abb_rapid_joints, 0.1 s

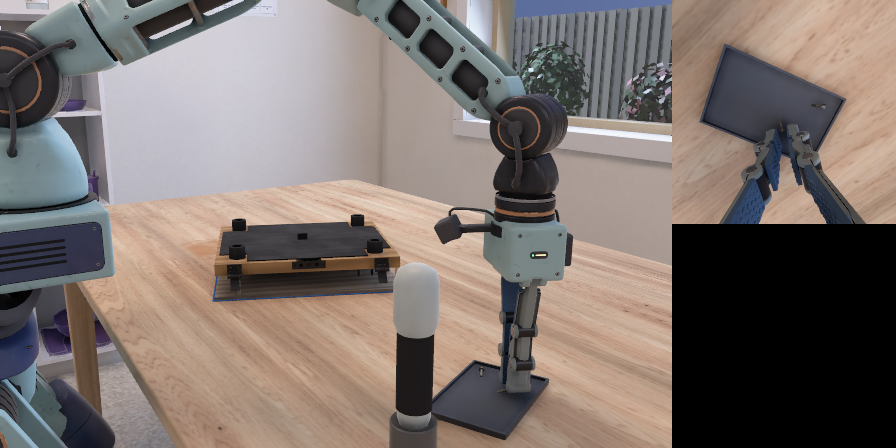R joints 17 61 -35 81 40 51 141, 483 -365 30, 0 0 -100, 43 90 -1, 11. Torso joints 347. Base. Camera -43 -867 375, 48 84 -24, 87 -50 -1
MoveAbsJ [17.0,61.0,-35.0,81.1,40.3,50.7,141.4], vmax, fine, tool0;
g_MoveTo 11.1;
Set_torso [346.8];
Set_base [0.0,0.0,0.0];

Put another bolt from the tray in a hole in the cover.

MoveAbsJ [17.1,61.4,-34.8,81.1,40.5,50.3,141.3], vmax, fine, tool0;
g_MoveTo 11.2;
Set_base [0.0,0.2,0.0];
